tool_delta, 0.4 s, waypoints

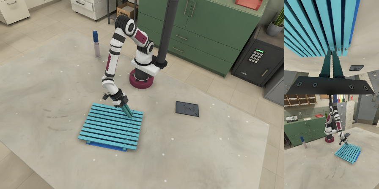R 4 850 579, 49 85 -21, 39 0 92, 6. Camera 902, 7 75 65, 100 -9 0

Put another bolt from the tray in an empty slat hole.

R499501503500500500494
